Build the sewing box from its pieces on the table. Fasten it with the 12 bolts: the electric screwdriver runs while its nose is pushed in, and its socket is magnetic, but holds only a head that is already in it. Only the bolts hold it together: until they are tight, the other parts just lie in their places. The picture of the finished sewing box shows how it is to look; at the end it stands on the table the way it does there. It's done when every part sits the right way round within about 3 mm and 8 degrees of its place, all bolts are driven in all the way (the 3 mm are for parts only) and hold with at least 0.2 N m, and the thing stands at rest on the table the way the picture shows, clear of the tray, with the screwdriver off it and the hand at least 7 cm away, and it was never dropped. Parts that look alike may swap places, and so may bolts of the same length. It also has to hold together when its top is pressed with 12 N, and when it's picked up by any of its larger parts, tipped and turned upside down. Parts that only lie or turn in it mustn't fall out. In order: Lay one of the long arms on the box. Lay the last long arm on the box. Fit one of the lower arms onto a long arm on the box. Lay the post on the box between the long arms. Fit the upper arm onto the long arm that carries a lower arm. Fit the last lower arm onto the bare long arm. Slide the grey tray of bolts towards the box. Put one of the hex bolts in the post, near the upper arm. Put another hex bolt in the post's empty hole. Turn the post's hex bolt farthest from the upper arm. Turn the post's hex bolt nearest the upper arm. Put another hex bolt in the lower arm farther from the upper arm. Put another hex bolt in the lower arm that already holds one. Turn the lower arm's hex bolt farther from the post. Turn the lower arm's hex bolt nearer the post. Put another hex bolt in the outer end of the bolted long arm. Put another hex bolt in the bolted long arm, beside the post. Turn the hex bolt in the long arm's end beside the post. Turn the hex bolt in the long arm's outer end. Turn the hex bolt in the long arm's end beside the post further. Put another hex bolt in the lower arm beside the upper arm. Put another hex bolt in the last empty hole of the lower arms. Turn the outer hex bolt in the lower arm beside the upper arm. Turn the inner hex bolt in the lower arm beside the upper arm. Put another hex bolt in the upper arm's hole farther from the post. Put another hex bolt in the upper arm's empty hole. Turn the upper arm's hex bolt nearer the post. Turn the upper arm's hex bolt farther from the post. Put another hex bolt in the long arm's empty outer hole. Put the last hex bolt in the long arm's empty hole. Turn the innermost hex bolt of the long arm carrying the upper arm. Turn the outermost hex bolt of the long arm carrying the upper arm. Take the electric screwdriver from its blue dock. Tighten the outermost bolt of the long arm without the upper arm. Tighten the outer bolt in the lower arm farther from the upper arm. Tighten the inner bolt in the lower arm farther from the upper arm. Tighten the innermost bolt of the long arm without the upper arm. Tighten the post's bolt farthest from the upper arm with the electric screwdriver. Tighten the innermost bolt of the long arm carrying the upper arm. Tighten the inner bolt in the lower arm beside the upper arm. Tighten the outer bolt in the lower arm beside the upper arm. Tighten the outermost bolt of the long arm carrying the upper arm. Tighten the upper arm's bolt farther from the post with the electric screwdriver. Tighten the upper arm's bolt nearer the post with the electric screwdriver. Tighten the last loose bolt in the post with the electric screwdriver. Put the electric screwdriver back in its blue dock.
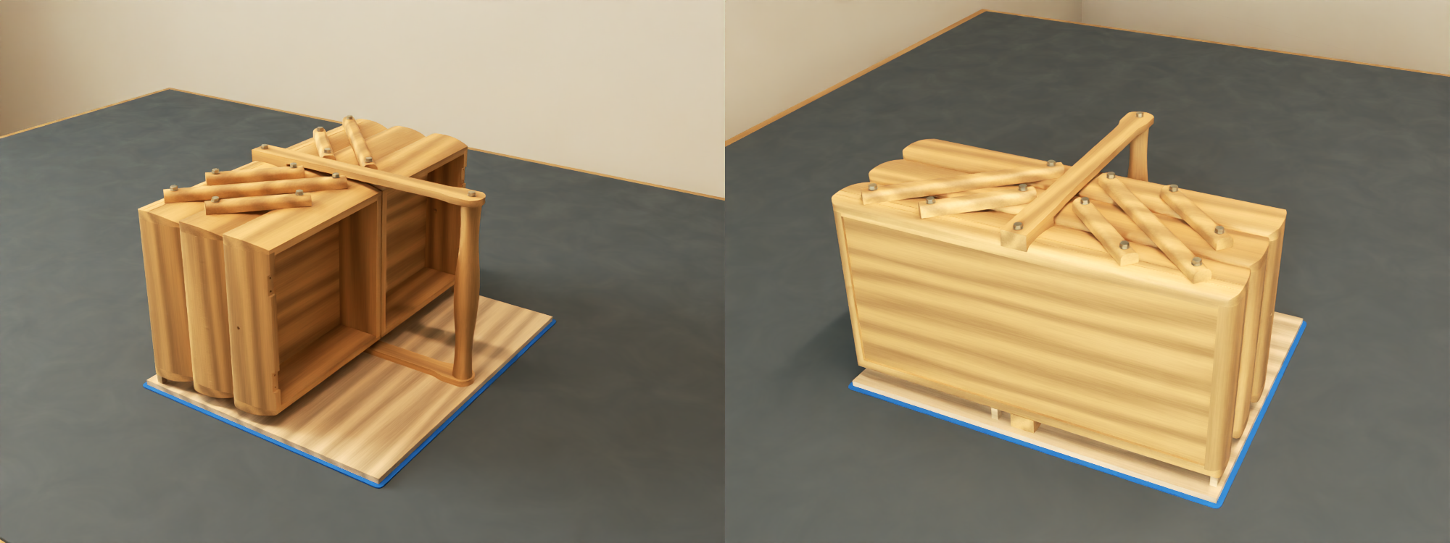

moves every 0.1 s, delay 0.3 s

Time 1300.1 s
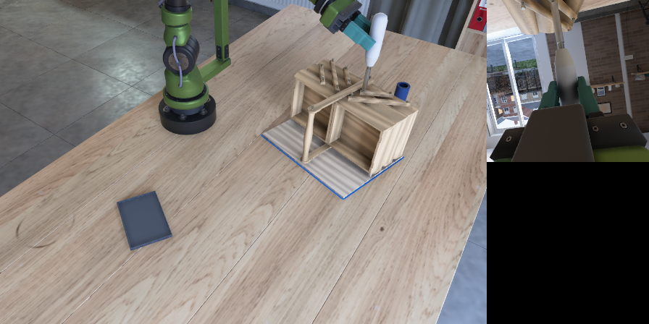C544 R577615473574543447558500581033e463561501

hold
hold
hold
hold
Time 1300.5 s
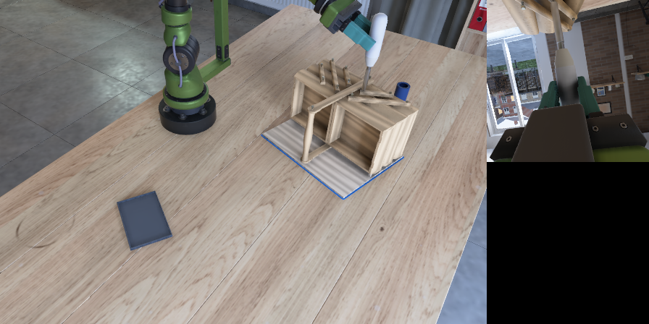C544 R577615472574543447558500581033e463561501

hold
hold
R500504500
hold
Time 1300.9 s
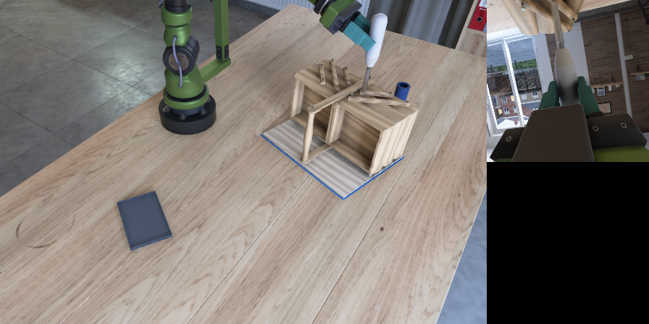C544 R577616472574543448558500581033e463561501

hold
hold
hold
R500504499
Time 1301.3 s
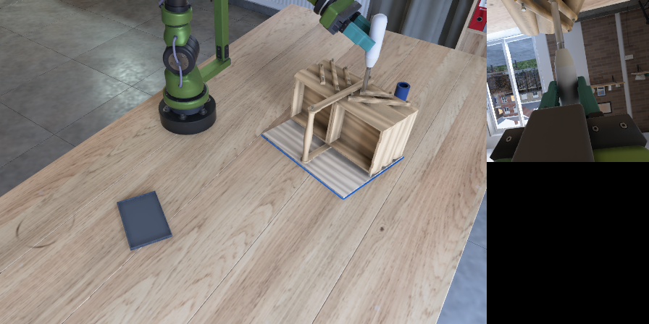C544 R577616472574542447558500581033e463561501

hold
hold
hold
hold
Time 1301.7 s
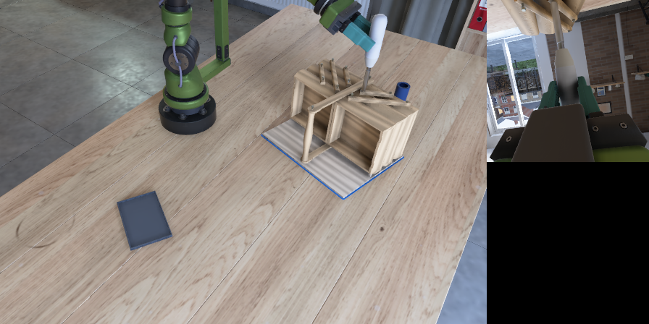C544 R577616472574542447558500581033e463561501

R501504500
hold
hold
hold
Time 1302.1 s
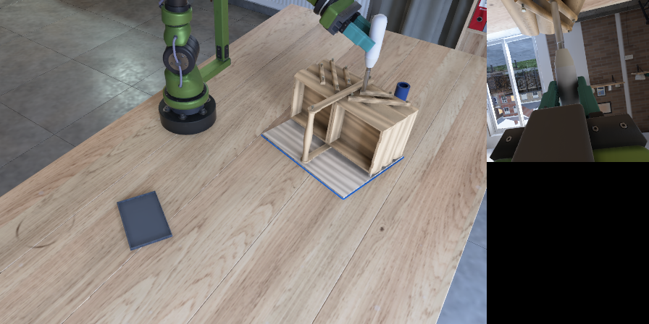C544 R577616472574542447558500581033e463561501

R500503499
hold
R500504499
hold
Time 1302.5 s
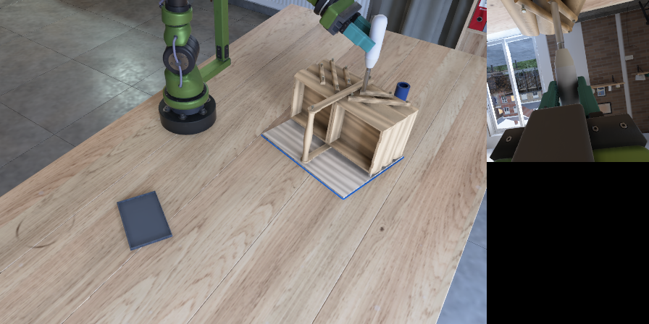C544 R577616473573543447558500581033e464561501

hold
hold
hold
hold
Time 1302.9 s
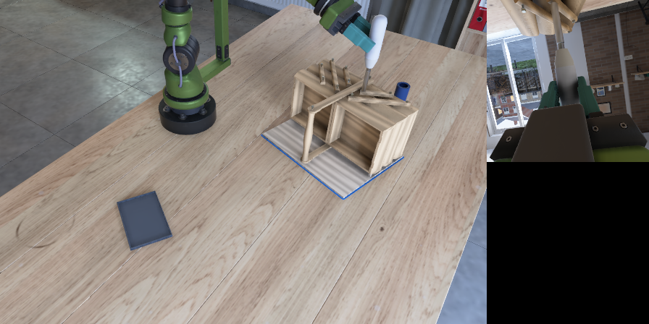C544 R577616472574542448558500581033e464561501

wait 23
R500502499
R500500499
R500494500
R500486499
R497480496
R488483489
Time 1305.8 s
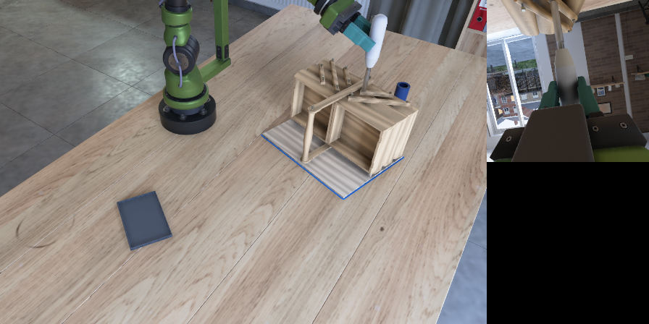C544 R577616472574543447558500581033e464561501

R481490485
R480498484
R484503487
R491506493
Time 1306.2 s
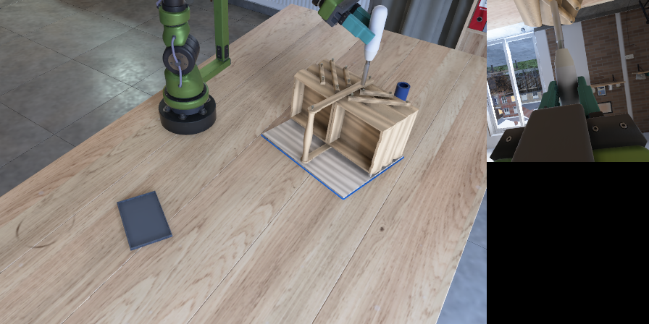C544 R574610469573543447558500581033e459561501

R497505498
hold
hold
hold
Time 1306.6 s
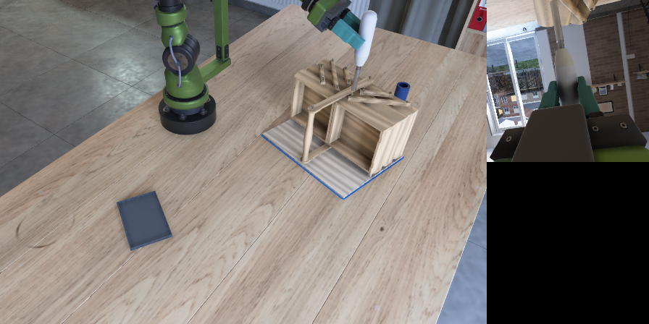C544 R569611465573543448558500581033e453561502

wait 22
R500500500
R499502501
R499504501
R499503500
R500503500
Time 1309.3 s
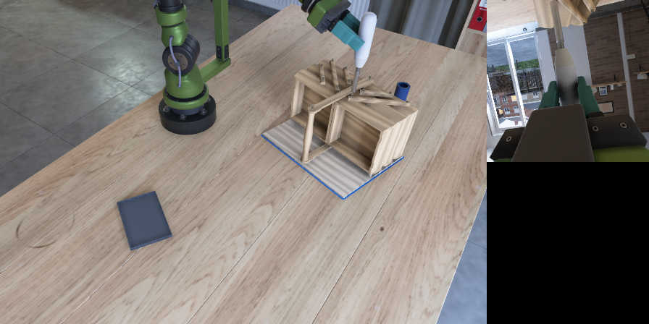C544 R569612465573543447558500581033e453561502

R500502500
R500502500
R499501501
R498501501
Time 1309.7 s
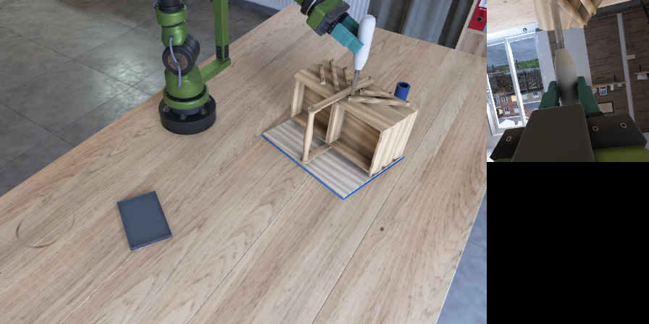C544 R569613465573543447558500581033e454561502

R498501499
R499501498
R500501497
R502500498
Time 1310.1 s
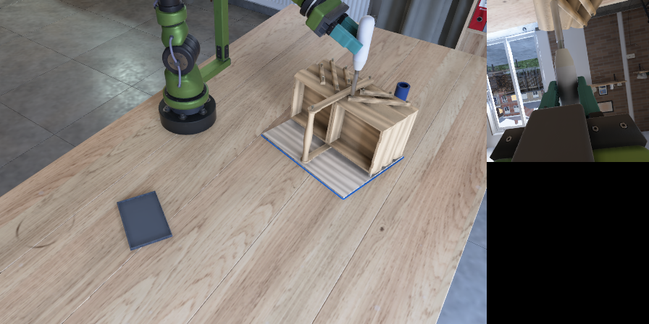C544 R568614466574542447558500581033e454561502

R502499499
R502498500
R502498501
R501498502
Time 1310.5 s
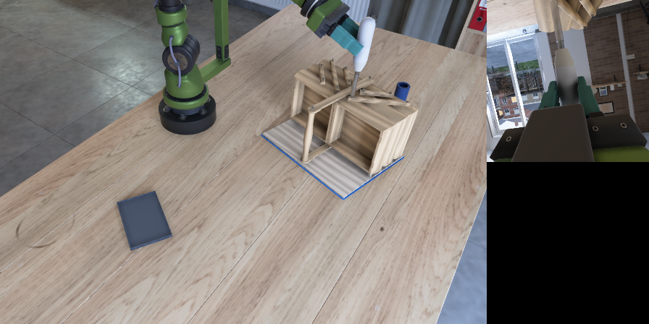C544 R569614465574544448558499581033e454561502

R499498503
R498498503
R497498501
R497499500
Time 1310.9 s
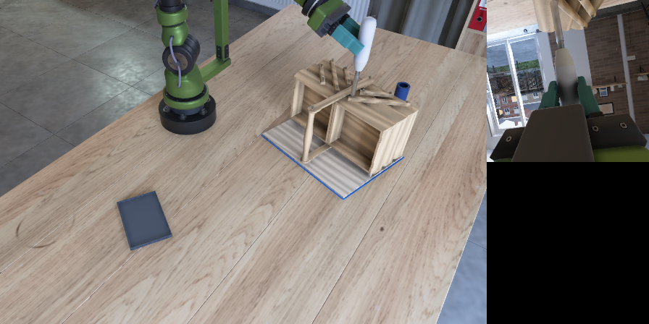C544 R569614465573543447558500581033e455561502

R499501499
R501502499
R501503499
R500502500
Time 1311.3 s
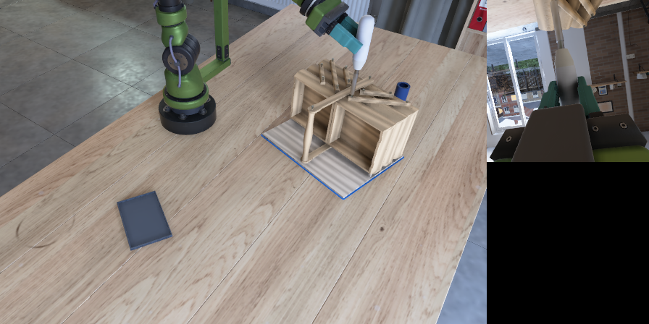C544 R568614466574542447558500581033e454561502

R500503500
hold
R500504500
hold
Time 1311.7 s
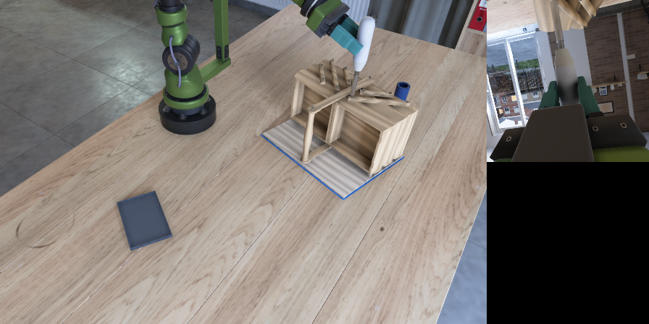C544 R569614465574542447558500581033e454561502

hold
hold
hold
R501504500
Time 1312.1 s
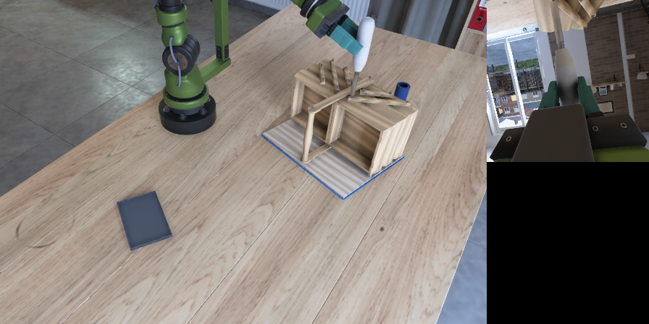C544 R569615465574542447558500581033e454561502

hold
hold
R500503500
hold
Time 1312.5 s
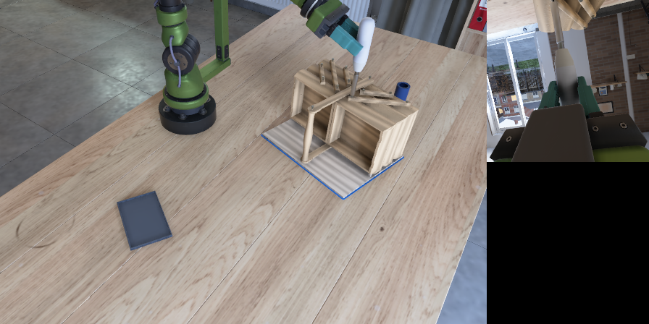C544 R569615465574543447558500581033e454561502

hold
hold
hold
hold
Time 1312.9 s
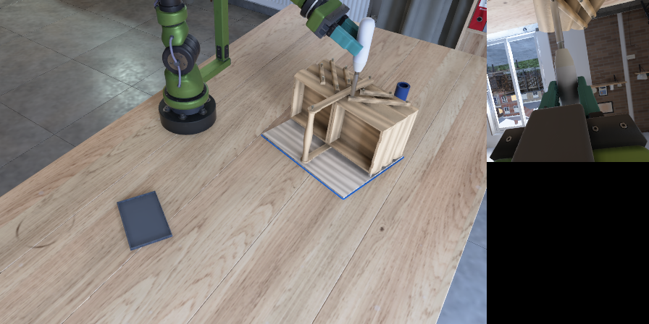C544 R569615466574542447558500581033e455561502

hold
hold
hold
hold
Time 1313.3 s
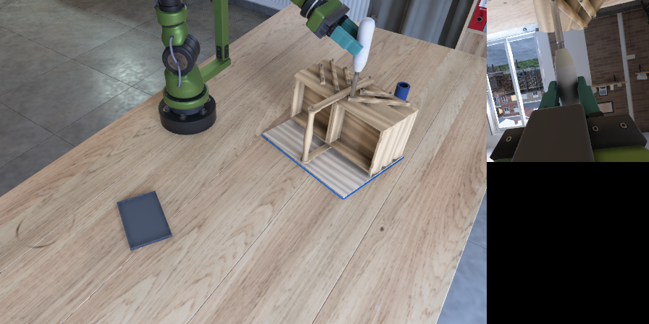C544 R569615465574542447558500581033e455561502

hold
hold
hold
hold
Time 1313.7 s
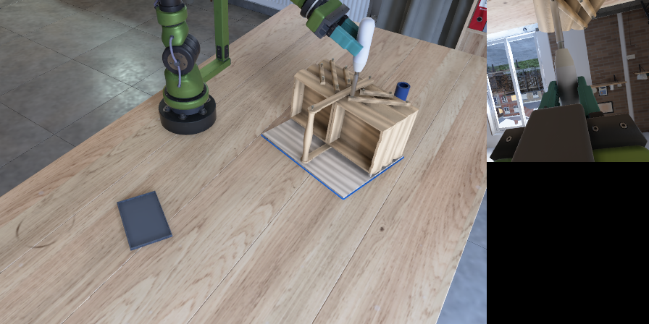C544 R569615465574542447558500581033e455561502

hold
hold
R500504499
hold
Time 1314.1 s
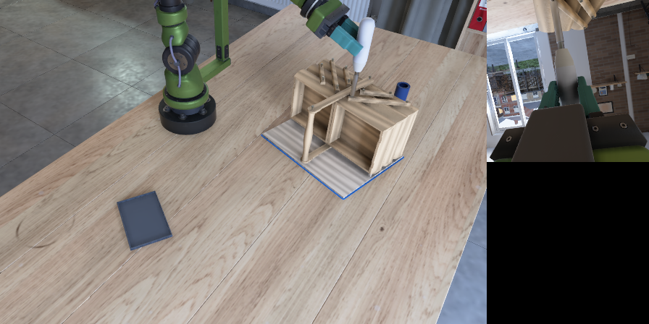C544 R569615465574542447558500581033e455561502

R500504499
hold
hold
R501505499
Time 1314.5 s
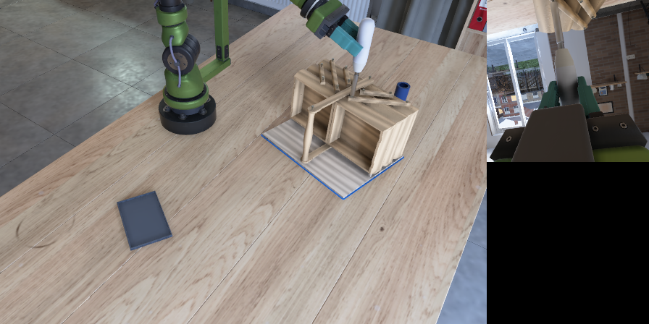C544 R569615465574543447558500581033e455561502

hold
R500504500
hold
R500504500
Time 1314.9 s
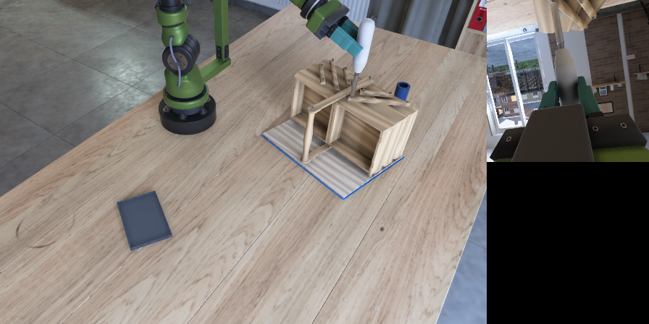C544 R569615465574543447558500581033e455561502

hold
hold
R501505500
hold
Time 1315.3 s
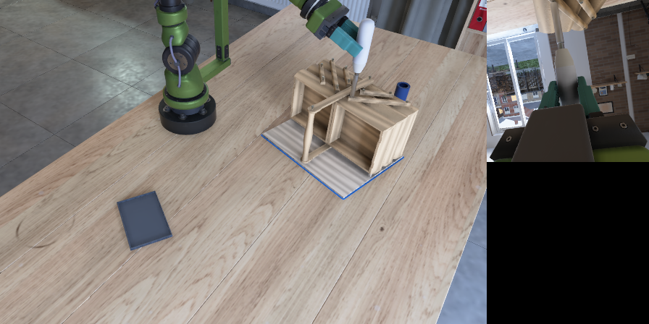C544 R569615465574543447558500581033e455561502

R500504500
hold
hold
hold
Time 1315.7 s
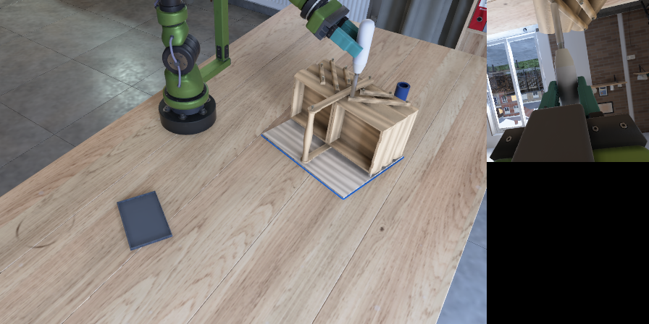C544 R569616465573543447558500581033e455561502

hold
R501504499
hold
R500504499
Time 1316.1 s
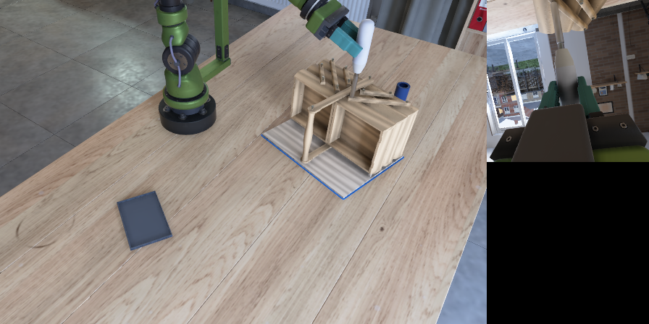C544 R569616465574542447558500581033e455561502

hold
hold
hold
hold
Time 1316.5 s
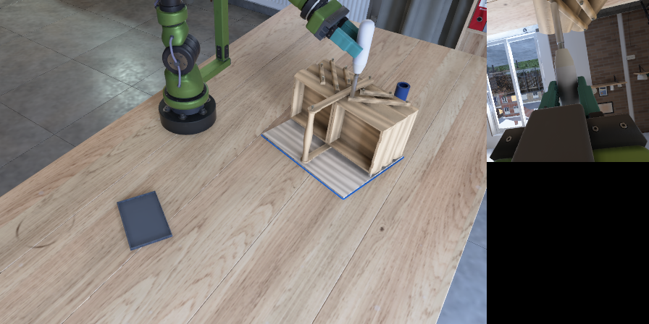C544 R569616465574543447558500581033e455561502

hold
R500504500
hold
hold
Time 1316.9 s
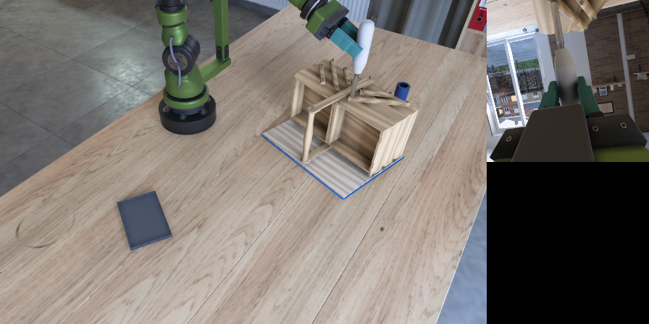C544 R569616465574543447558500581033e455561502

hold
R500504500
hold
hold
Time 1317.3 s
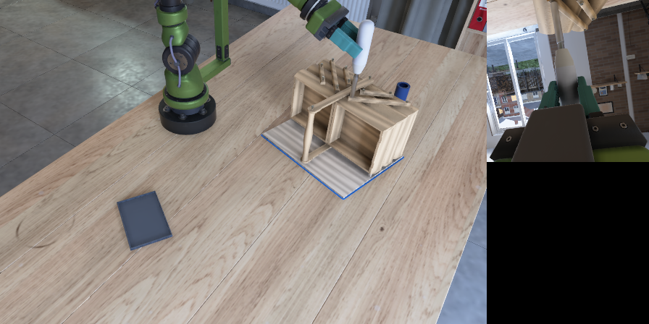C544 R569616465574542447558500581033e455561502

R500504500
hold
hold
hold
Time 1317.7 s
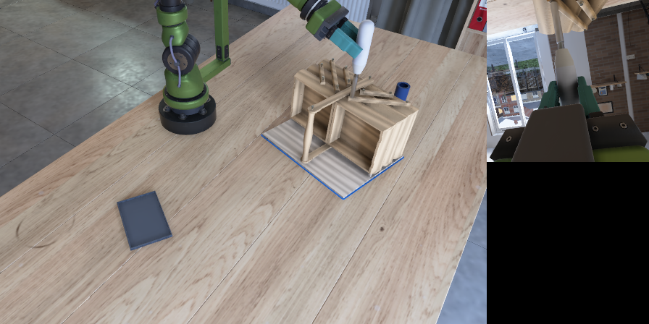C544 R569616466574542448558500582033e455561502

hold
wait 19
R500501500
R500497500
R499489499
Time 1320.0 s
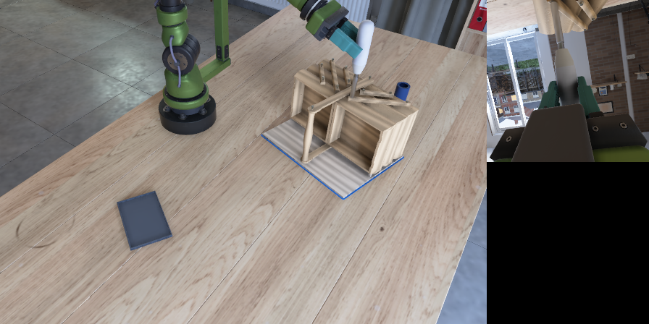C544 R569616465574542447558500581033e455561502

R498478499
R487478493500504500500
R472489484500509500500
R460498478500512500500
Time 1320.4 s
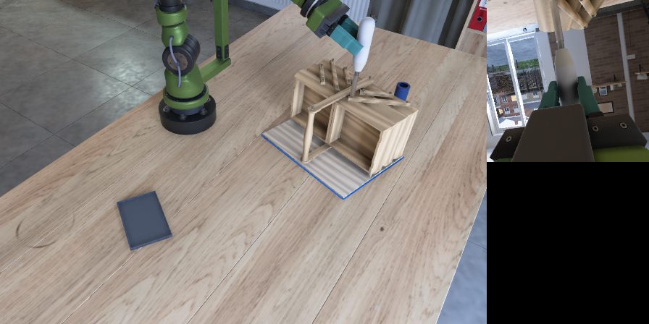C544 R568613465573543447558500581033e454561502

R457500477500513500500
R460501479500512499500
R465502483500510499500
R476504489499507500500
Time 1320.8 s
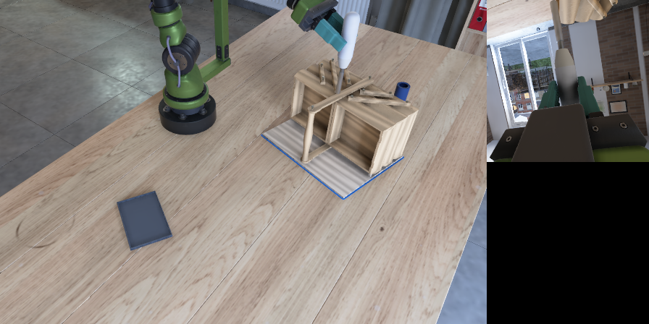C544 R556609458566543438568500573033e445562503

R488506495
R496506499500501500500
hold
hold
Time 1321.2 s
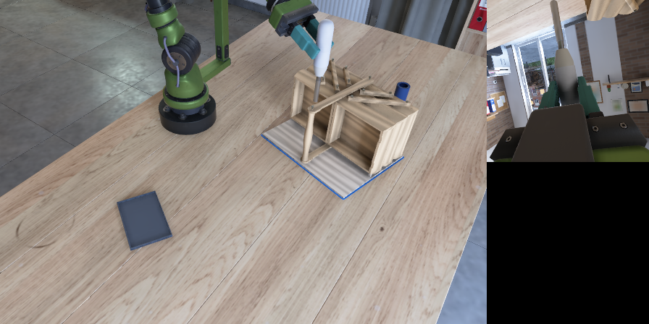C544 R543610452558543430577500564033e436564506

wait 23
R500501500
R500502500
R499503500
R499503500
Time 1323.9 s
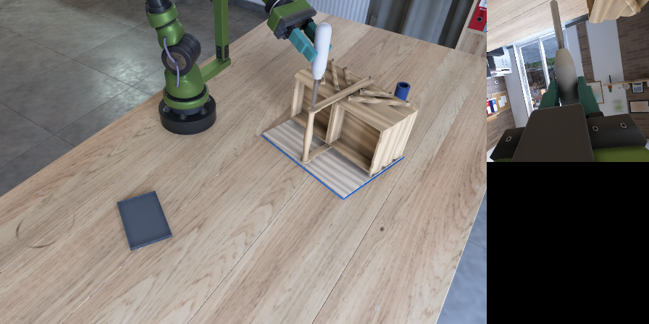C544 R543612452557543430577499563033e436564506

R500502500
R500501500
R499501500
R498501501
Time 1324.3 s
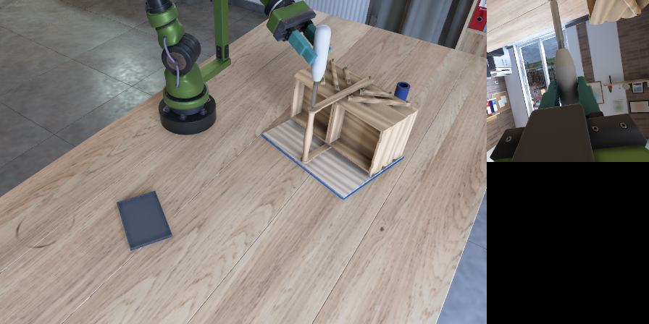C544 R542613452557543430577499563033e437564506

R498501500
R498501498
R499501497
R501501497
